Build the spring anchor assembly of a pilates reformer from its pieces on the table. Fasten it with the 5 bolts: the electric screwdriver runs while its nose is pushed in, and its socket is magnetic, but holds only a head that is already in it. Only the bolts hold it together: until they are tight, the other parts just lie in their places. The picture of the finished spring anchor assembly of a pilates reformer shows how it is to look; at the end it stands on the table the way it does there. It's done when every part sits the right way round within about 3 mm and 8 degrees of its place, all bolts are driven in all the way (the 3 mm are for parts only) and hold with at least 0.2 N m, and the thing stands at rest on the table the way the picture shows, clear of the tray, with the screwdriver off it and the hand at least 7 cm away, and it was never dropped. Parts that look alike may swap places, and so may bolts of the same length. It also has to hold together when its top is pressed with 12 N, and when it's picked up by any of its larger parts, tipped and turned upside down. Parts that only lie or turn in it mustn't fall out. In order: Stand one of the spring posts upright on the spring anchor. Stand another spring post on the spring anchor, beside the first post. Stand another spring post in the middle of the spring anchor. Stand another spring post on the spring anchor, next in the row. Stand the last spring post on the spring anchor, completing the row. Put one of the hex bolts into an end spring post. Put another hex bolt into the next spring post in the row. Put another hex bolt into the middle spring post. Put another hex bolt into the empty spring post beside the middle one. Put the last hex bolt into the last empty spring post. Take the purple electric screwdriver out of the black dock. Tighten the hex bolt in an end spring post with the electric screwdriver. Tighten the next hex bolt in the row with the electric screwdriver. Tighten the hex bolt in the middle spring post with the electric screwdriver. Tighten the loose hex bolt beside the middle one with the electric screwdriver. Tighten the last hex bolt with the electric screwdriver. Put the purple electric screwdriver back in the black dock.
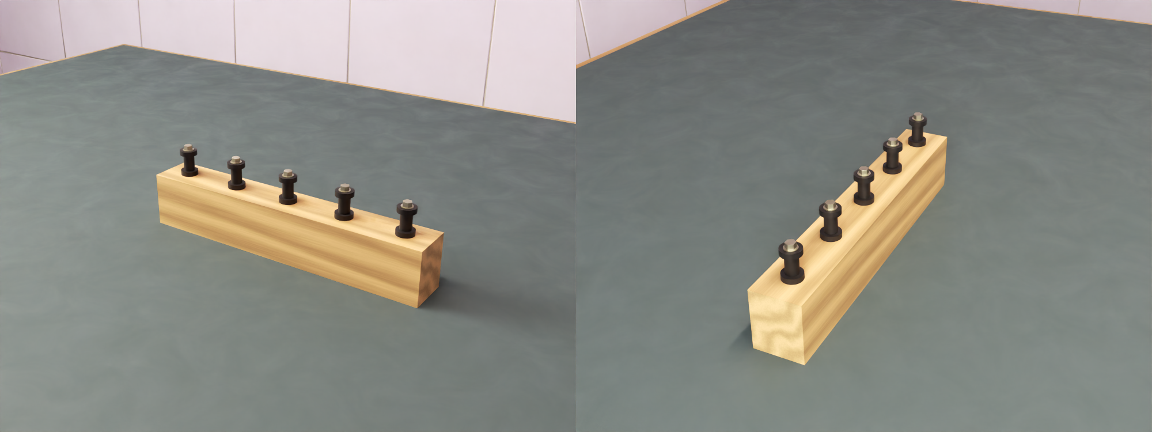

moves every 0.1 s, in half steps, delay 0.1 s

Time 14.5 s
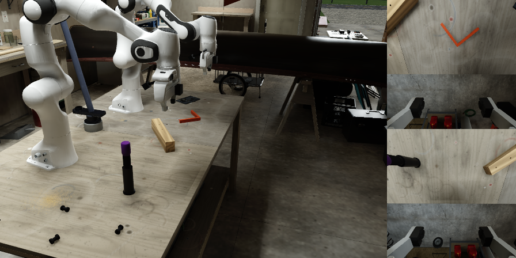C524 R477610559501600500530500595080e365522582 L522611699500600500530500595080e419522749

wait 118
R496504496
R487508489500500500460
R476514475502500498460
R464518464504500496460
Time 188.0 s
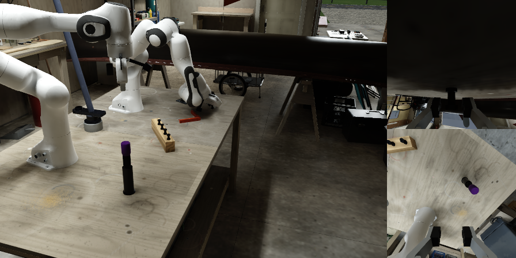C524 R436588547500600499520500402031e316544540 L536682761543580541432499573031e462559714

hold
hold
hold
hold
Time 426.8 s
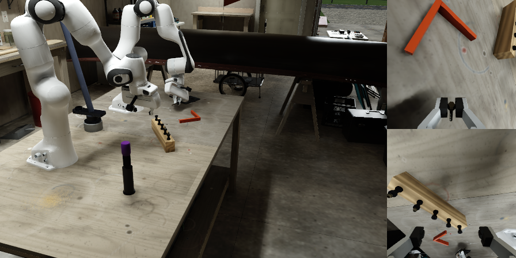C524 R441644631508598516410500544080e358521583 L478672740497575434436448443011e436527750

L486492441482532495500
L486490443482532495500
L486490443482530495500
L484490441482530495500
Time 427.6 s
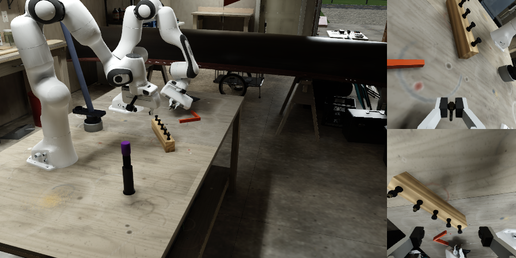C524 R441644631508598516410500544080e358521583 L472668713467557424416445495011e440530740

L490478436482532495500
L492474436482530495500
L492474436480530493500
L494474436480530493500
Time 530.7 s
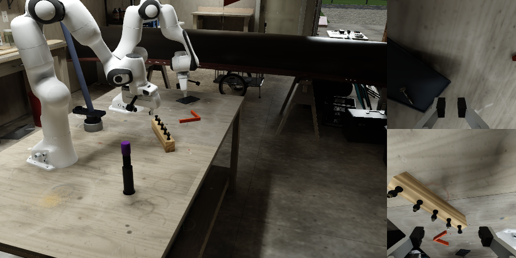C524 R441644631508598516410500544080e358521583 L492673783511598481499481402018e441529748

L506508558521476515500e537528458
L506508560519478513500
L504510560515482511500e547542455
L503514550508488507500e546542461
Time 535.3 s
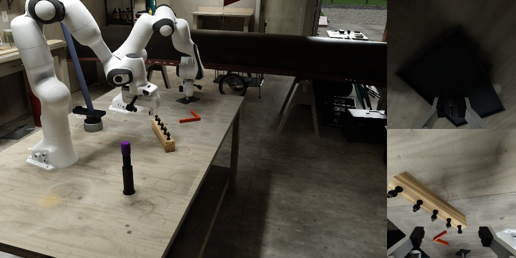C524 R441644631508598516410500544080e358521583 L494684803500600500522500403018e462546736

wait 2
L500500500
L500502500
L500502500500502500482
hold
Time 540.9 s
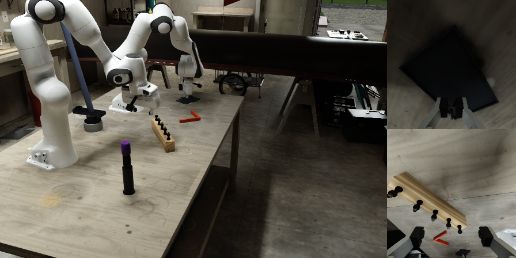C524 R441644631508598516410500544080e358521583 L493680801500600500522500402011e458542735

L489488447489516487500
L488492443485522483500
L487494445481524483500
L487498447479524483500
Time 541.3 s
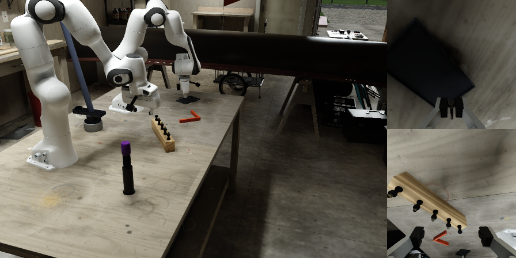C524 R441644631508598516410500544080e358521583 L491677790509599492509491401011e449534741

L489500447479526483500
L491496444479526483500
L488494443481526483500
L488494441481526483500
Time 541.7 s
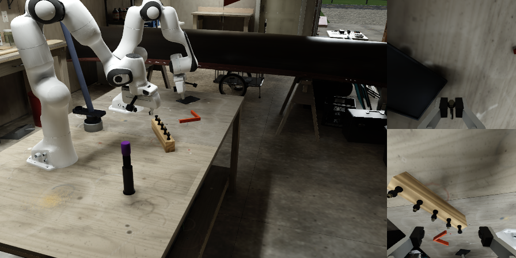C524 R441644631508598516410500544080e358521583 L488676777520594472485475404011e441529748

L486496439479528485500
L486494439479528485500
L484494441479528485500
L486496441479528485500
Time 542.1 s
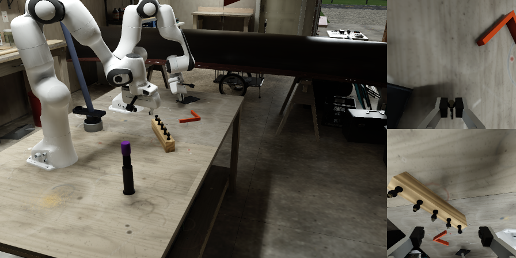C524 R441644631508598516410500544080e358521583 L485675765523588457464467413011e438527751

L486498441481528487500
L490496436481528487500
L490494435479528487500
L488494435481530487500
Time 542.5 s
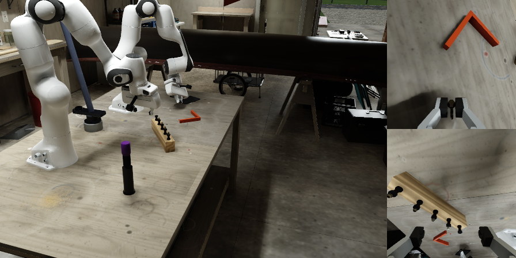C524 R441644631508598516410500544080e358521583 L483674751521578441443460428011e438527751

L486494435481530485500
L486492433481528485500e511506479
L484488433481528487500
L484486431481530487500
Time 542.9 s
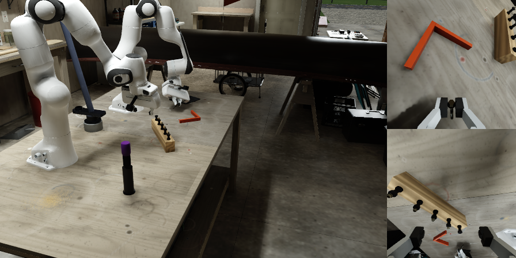C524 R441644631508598516410500544080e358521583 L480673737514567427425459448011e439528748

L484484431481530485500
L482480431481528485500
L480474431479528485500
L478470433479528485500
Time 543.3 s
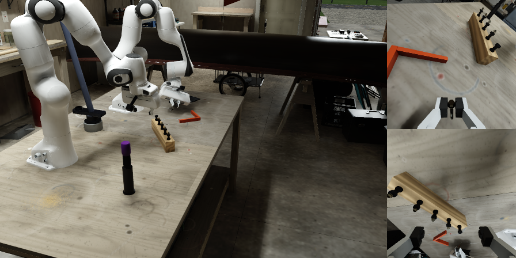C524 R441644631508598516410500544080e358521583 L476669721503555417411463472011e440528745

L478470437479526485500
L476468437479526485500
L472466438479524483500
L470466440477524483500
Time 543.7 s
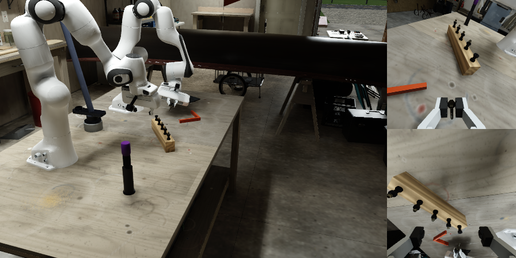C524 R441644631508598516410500544080e358521583 L471663707491542410404471496011e438528744

L466468440475524484500
L466470438475522484500
L464472438475520486500
L462474438473520488500
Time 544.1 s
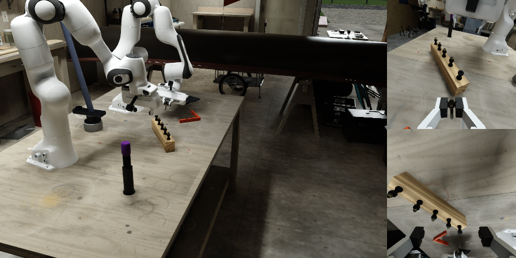C524 R441644631508598516410500544080e358521583 L464655693479527406403486518011e436528741

L462478438473516488500
L464482440477512491500
L469490448486508495500
L475500457492504497500
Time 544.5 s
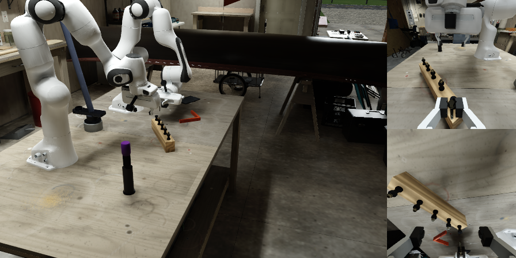C524 R441644631508598516410500544080e358521583 L456650680469512406405499531011e437529736

L484508471e500510472
L493516486
L500516498
hold
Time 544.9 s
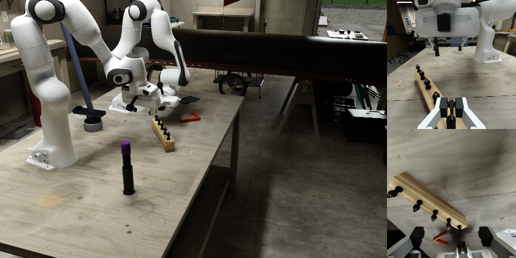C524 R441644631508598516410500544080e358521583 L452652673467509406406502533011e438531730

hold
hold
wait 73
L500502498
L502504498
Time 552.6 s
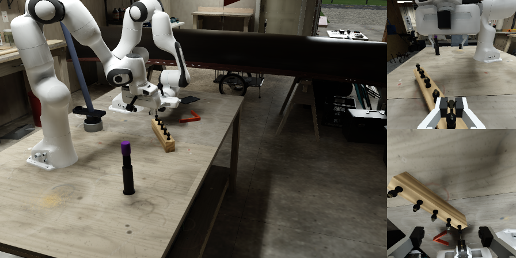C524 R441644631508598516410500544080e358521583 L452653673467509406406502533011e439532729

L502506498
hold
hold
hold
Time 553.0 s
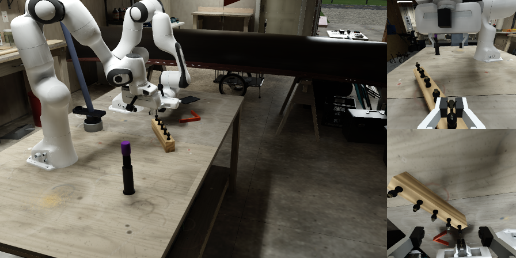C524 R441644631508598516410500544080e358521583 L453654673467509406406502533011e439533728

hold
hold
hold
L500500500498500500500
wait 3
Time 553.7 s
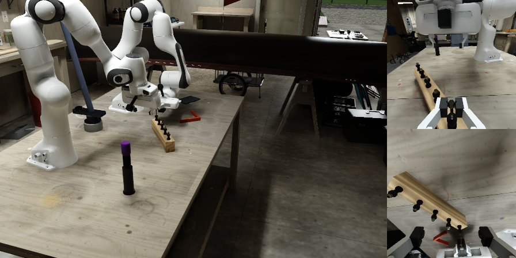C524 R441644631508598516410500544080e358521583 L453654673467509406406502533011e440533728

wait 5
L500502500
hold
L500502500
hold
L500502500
hold
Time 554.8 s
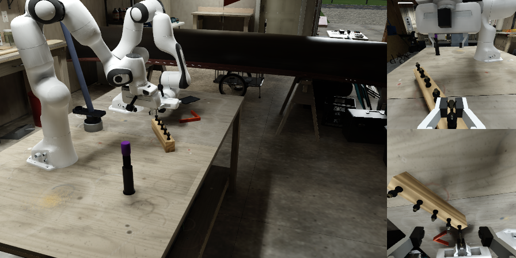C524 R441644631508598516410500544080e358521583 L453654673467509406406502533011e440534727

hold
hold
L500502500
hold
L500502500
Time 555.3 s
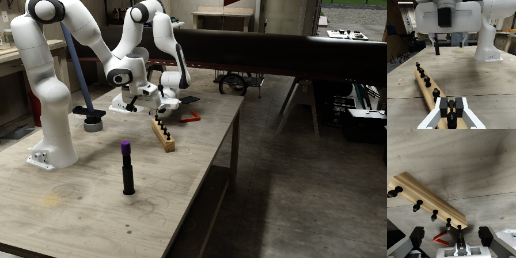C524 R441644631508598516410500544080e358521583 L453655673467509406406502533011e441534727

L500502500
hold
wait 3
L500502500
L500506500
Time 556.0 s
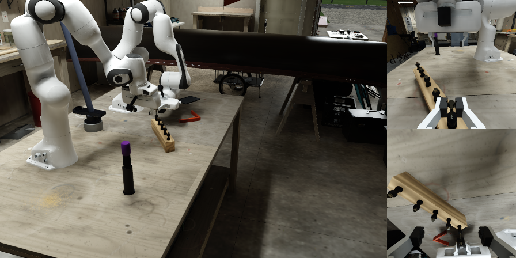C524 R441644631508598516410500544080e358521583 L453655673467509406406502533011e441534727

L500510500
L502510500
L502510500
L500510500
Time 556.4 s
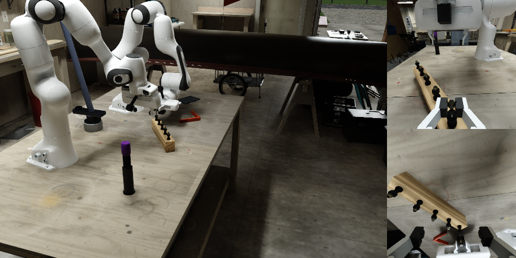C524 R441644631508598516410500544080e358521583 L453657673467509406406502533011e442535725

L498510500
L498510500
L498510500
L500510502
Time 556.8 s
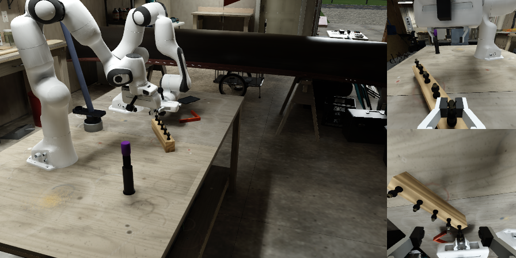C524 R441644631508598516410500544080e358521583 L453659673467509406406502533011e444537724

L500510502
L498510500
L498508500
L500506500
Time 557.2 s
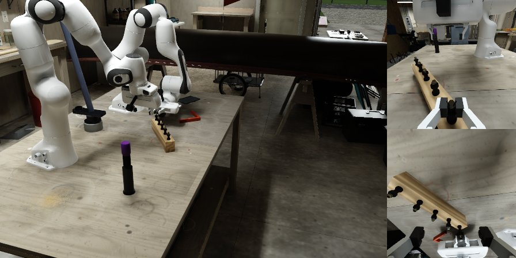C524 R441644631508598516410500544080e358521583 L452661673467509406406502533011e446539722

hold
hold
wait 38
L500502498
hold
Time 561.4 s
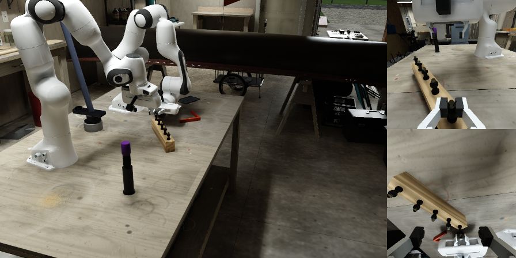C524 R441644631508598516410500544080e358521583 L452662673467509406406502533011e446540721

hold
hold
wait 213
L500500500500502500515
L500500500500502500513
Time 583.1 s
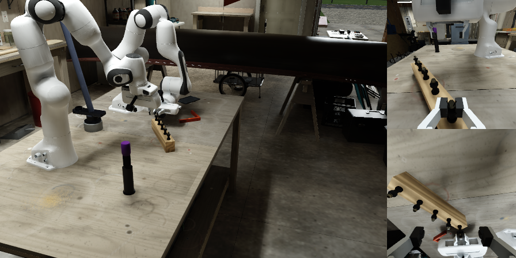C524 R441644631508598516410500544080e358521583 L452662673467509406406502533011e446540721

hold
hold
hold
hold
hold
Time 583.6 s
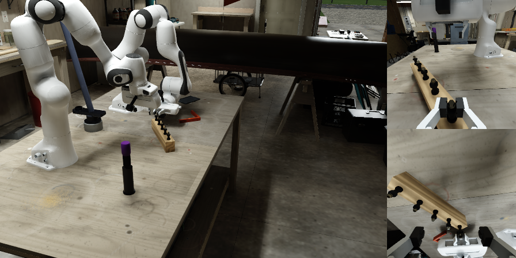C524 R441644631508598516410500544080e358521583 L452662673467509406406502534019e446540721

hold
L500498502
L502488504
L505476510
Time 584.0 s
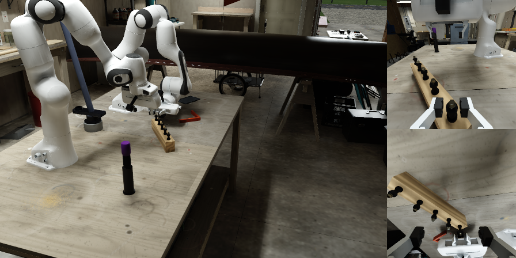C524 R441644631508598516410500544080e358521583 L452662673466509406406502534024e446540721

L511462523
L518452537
L535450552
L548454563498500500506
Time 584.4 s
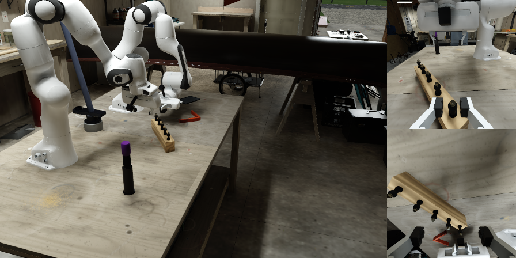C524 R441644631508598516410500544080e358521583 L455654678467509406406502533024e442534729

L557460573
L563464578
L565468578
L563468576
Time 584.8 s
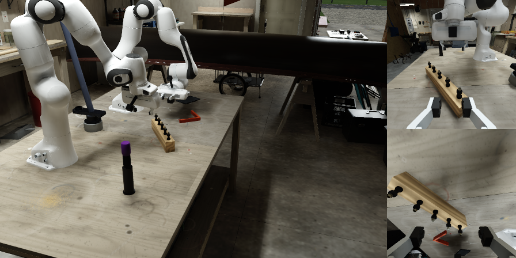C524 R441644631508598516410500544080e358521583 L466645693467508406406502533030e440529741

L561466578
L559462582e509502521
L557460583
L557458579
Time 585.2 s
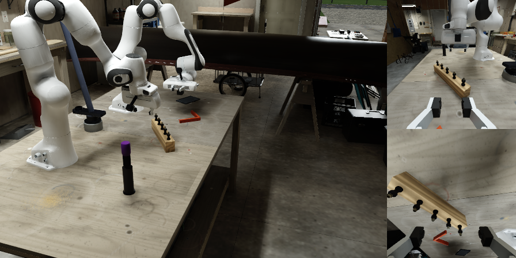C524 R441644631508598516410500544080e358521583 L480638710467508406406502533030e441529748

L559458574
L556458569
L546464559
L535470550
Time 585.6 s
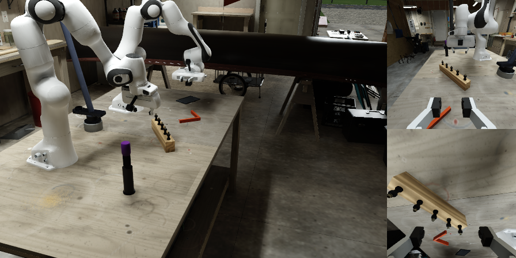C524 R441644631508598516410500544080e358521583 L492628726467508406406502533030e443529752

L522480537
L514490525500500500500
L507496512
hold
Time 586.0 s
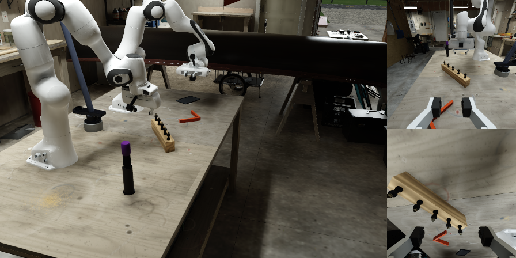C524 R441644631508598516410500544080e358521583 L497624734467508406406502533030e445530754

hold
hold
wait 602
R500500498 L500502498
R501498488 L497506488502500500500
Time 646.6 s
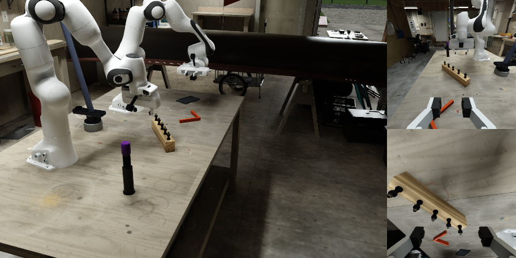C524 R441644631508598516410500544080e358521583 L497624735467508406406503533030e445531753

R500496474500500500472 L493510476506500498470
R501492458498500502500 L488514467512498495500
R501488444 L486516465517496491500
R501482426496500504500 L486512465525496488500
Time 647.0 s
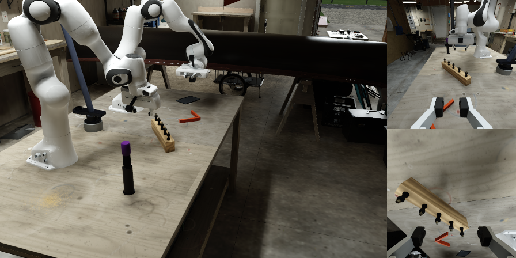C524 R441643624507599515410500544070e356521581 L496626729468514406406503533015e442529753

R501482412492500504500 L484510467531496486500
R502482404492502504500 L484510471535494484500
R502486400492502506500 L486510475535494484500
R504486398492502504500 L486508475535496484500
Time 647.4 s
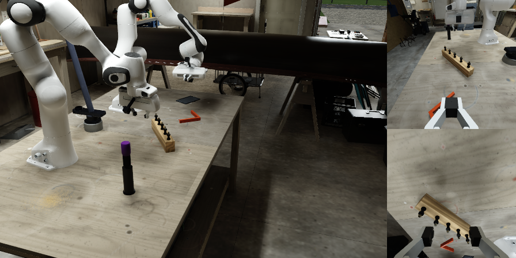C524 R442639604505599511410499544052e348521575 L492629722474537411405505530000e426523760

R506486397492500504500 L484508475537496484500
R508484397492500504500 L484510475537496484500
R506486395 L484512473535496484500
R503486394494502502500 L482512471535498482500
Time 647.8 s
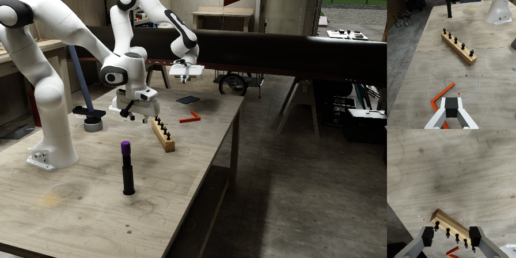C524 R443636582501600507410498544052e343522572 L489631717482562423405508529000e409522768

R501484394492502502500 L480510469535498482500
R498480398 L480512469535498484500
R494478400494502500500 L480518467535498484500
R494476402 L482522465533500484500
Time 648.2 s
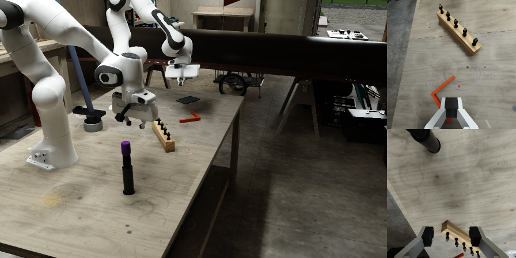C524 R442633559500600504411498545052e341522572 L485634711492581442405512530000e400522770

R496474404496500500500e496502492 L484524461533500484500
R494476406496500500500 L487530457535502484500
R490480406496502500500 L491536452533504482500
R491484414 L499544446531506482500
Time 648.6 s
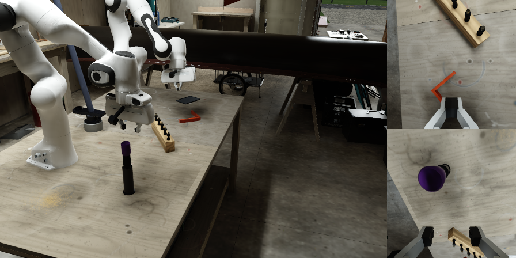C524 R441627539500600502411500545052e339523570 L482640702502593464407515534000e399521763

R493488426 L508550439531510482500
R495494444 L514558431525514484500
R496502462498500500500 L517564425517520489500
R501512480 L523566424508524496500
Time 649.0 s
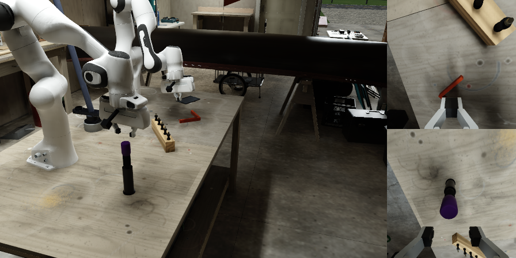C524 R439625524500600501411500546052e341523570 L484650688512598483413518545000e412521748

R502516494 L528562428500528502500
R502512500 L526558434493530508500
R500504500 L522554438487530513500
L520548443483526517500
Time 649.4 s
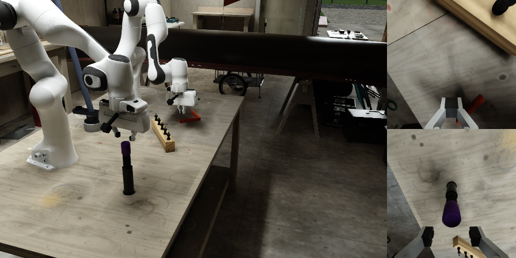C524 R439628523500600500411500546052e344522569 L489663672505598481424516563000e433528735

L517538445483524521500
L513530451481524523500
L509524455482524525500
L507520459484522527500
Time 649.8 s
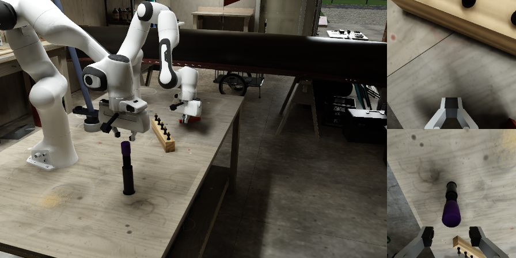C524 R439628523500600500411500546052e344522569 L492671661485594470435514575000e450537733

L505516460484522527500
L504512462484520529500
L500508464486520529500
L494502466486520529500
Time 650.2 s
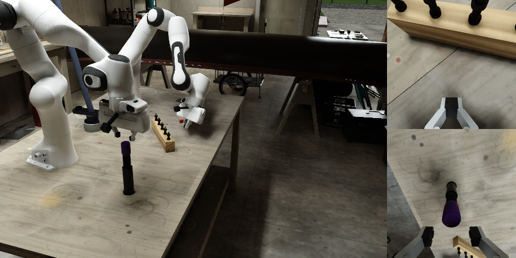C524 R439628523500600500411500546052e344522569 L492674651462585464445510583000e462546735

L488498469488520531500
L486496473488520533500
L483492477488518533500
L479490481490518533500
